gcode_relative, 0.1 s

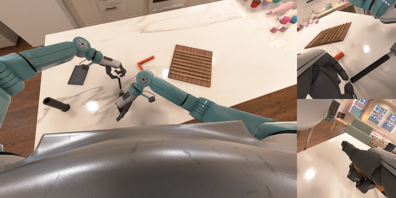R 277 108 30, -32 11 -94, -28 94 20, 0, tips 67 94 79, 22 40 69, 5 34 57. L 484 145 51, -31 -12 -94, -23 97 -5, 2, tips 18 -34 106, 18 -59 108, 6 -43 74. Base. Head -4 68. Camera 136 -4 550, 37 -3 -93, -7 -100 0

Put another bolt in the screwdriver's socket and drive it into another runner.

T1 G91 G1 X-1.1 Y0.1 Z0.1
T2 G91 G1 X0.0 Y0.0 Z0.0 A0.0 B0.0 C0.0 S2.6
